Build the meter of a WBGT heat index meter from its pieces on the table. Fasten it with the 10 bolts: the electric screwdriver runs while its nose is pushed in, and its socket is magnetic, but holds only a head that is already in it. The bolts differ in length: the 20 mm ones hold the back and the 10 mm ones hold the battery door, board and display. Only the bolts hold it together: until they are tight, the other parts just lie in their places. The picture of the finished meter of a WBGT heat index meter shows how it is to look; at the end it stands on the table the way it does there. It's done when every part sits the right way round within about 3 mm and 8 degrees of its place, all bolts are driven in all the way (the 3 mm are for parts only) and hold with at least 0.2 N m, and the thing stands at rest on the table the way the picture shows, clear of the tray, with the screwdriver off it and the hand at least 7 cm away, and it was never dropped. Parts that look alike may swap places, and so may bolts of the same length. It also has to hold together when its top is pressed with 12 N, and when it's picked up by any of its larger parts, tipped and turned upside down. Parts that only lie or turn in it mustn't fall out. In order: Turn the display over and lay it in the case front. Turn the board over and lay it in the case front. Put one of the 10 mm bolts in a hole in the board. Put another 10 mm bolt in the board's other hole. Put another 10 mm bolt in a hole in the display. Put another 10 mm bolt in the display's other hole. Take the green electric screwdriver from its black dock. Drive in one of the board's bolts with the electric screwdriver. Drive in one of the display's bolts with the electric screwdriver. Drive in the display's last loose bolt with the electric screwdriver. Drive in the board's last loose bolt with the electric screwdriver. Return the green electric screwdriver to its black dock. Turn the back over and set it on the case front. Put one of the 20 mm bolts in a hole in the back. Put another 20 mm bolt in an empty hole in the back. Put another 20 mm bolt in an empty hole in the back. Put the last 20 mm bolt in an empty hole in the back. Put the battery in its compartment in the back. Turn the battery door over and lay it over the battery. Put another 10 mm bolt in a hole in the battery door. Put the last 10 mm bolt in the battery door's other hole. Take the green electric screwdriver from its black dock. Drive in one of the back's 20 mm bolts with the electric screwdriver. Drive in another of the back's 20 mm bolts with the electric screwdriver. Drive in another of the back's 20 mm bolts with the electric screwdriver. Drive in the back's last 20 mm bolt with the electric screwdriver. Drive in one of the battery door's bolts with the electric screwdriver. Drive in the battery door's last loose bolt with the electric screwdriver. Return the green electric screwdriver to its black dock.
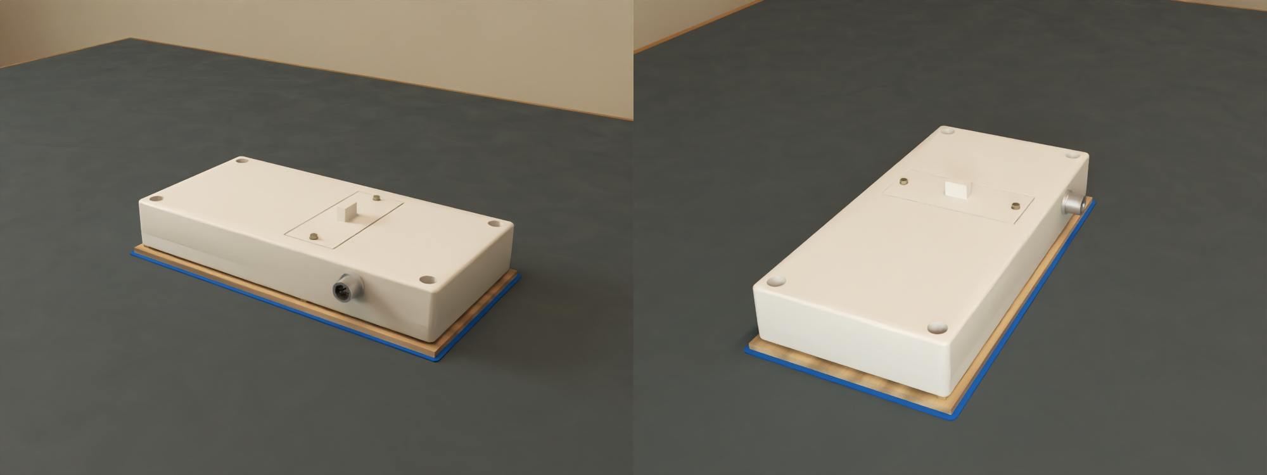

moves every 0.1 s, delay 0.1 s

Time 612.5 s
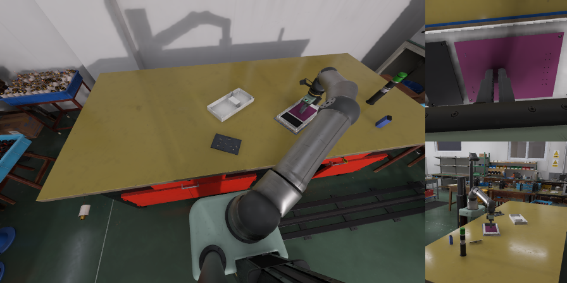C556 R635655410500600501579500561006e595579329

hold
hold
R500504501
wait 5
Re489494508
R500504500500500500514
hold
R501502500
hold
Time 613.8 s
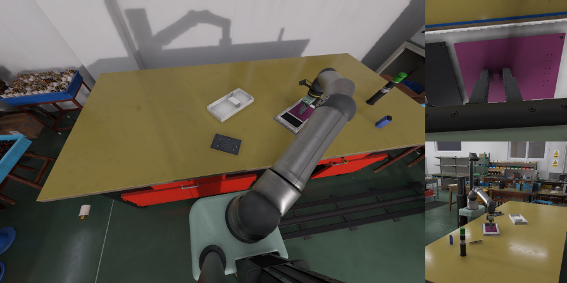C556 R635657410500600501579500561020e593578331

hold
R500501500
R500498500
R500493500
R500486500
R500479500
R500476500
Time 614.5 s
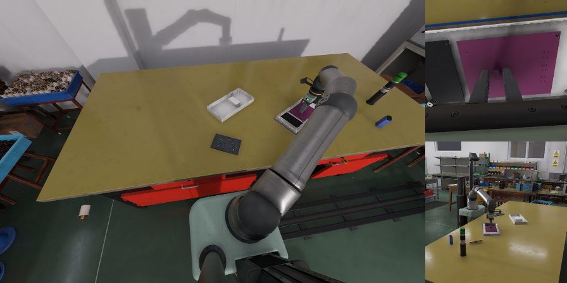C556 R635651409500600501579500561020e592576331

R499478500
R499485501
hold
R501499500
hold
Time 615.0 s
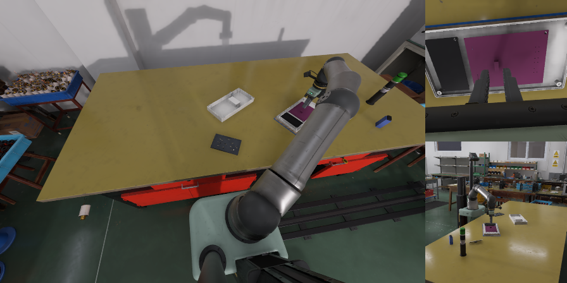C556 R635644410500600501579500561020e591574330

hold
hold
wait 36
R497500499500501500492
R489498495500503500500
R478496489500505500500
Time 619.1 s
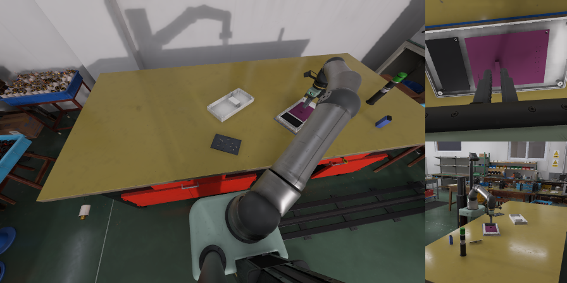C556 R634644409500600501580500560012e591573330

R466495484500508500500
R459496482500510500500
R457495480500510500500
R456494479500510501500
R456493478499511501500
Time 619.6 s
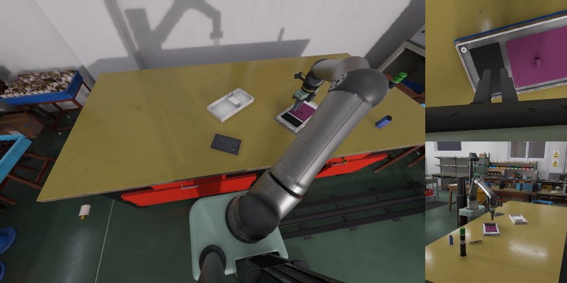C556 R614642400500600501589499546012e583554321

R456494479499511500500
R456494480500510500500
R456494481500510501500
R456494481499511501500e478481483
R456494480499511501500
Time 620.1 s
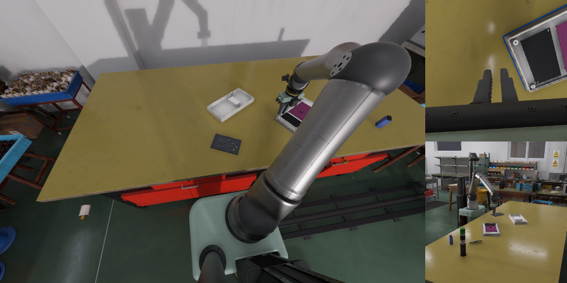C556 R587638387500600501597500525012e567536310

R456494480500510500500
R456494480500510500500
R456494480499511501500
R456494480499511501500
R456494480500510500500
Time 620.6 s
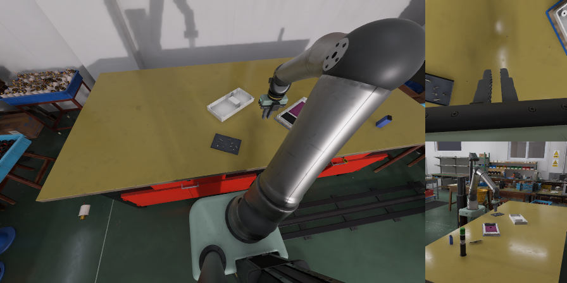C556 R563635376500600500600500505012e552526301

R456494479500510500500
R456495479500511501500
R456495481500511501500
R455494481499510500500
R455494480499510500500
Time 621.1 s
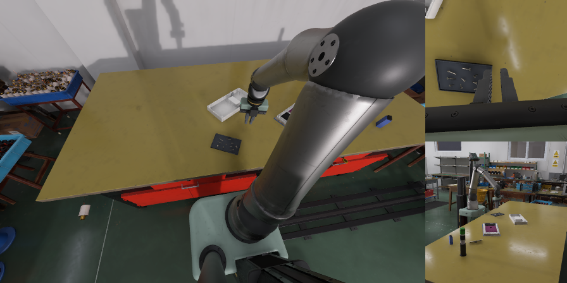C556 R541632366500600501599500486012e542522292

R457493479500510501500
R460493480500510501500
R468494484499508500500
R478496490499505500500
R489498495500502501500
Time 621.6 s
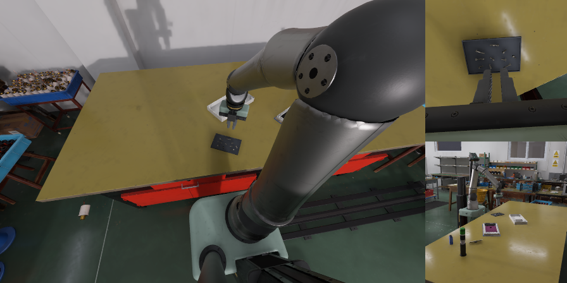C556 R521628356501600500595499470012e534519283

hold
hold
hold
hold
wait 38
R501502500498499499497
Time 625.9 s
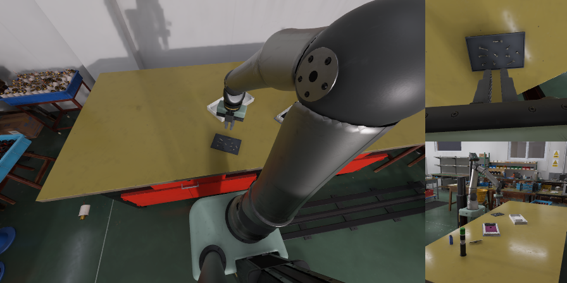C556 R519628355500600500595500469012e533519281

R504505498492495496507
R506510496486490494500
R509513494479485493500
R511515493474482493500e515518555
R512515494472482494500
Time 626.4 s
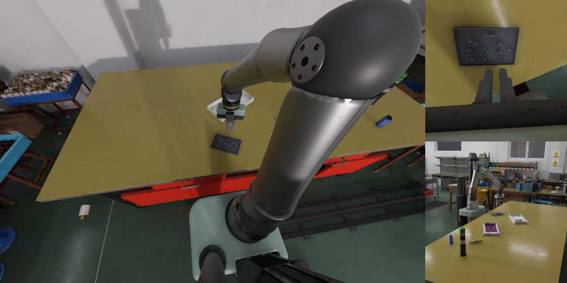C556 R522632354509598481598488484009e536522294

R512514494471483495500
R512514493470483496500
R512513494469484498500
R511512494468486500500
R510514495470488501500
